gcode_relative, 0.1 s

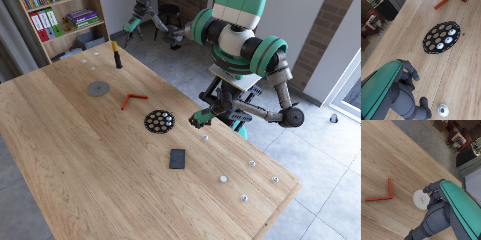R 394 -448 1076, 0 0 -100, 100 0 0, 72, tips 15 -12 123, 15 105 124, 6 44 74, -10 40 66, -22 39 60. L 414 124 858, 0 0 -100, -76 65 0, 23, tips 16 -20 107, 17 -74 107, 6 -43 72, -10 -40 65, -21 -39 58. Base. Camera 1018 608 1774, -45 -48 -75, -73 68 1

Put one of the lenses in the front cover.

T1 G91 G1 X0.0 Y0.0 Z0.0 A0.0 B0.0 C0.0 S71.6
T2 G91 G1 X-6.1 Y6.9 Z-13.7 A-0.2 B0.1 C-2.5 S26.4
